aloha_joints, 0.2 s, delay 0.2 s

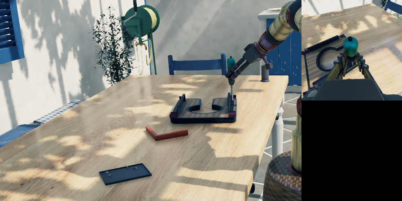R joints 72 -15 87 39 51 48 -80, 403 -612 151, 70 -25 -67, -35 -94 -1, 30. Torso joints 27. Base. Camera 21 1320 591, 36 -89 -26, -93 -36 -8
[1.253, -0.267, 1.514, 0.681, 0.895, 0.843, -1.395, 0.23, 0.027, 0.000, 0.000, 0.000]

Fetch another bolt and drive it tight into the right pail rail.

[1.251, -0.262, 1.519, 0.687, 0.904, 0.832, -1.406, 0.00, 0.032, 0.000, 0.000, 0.000]
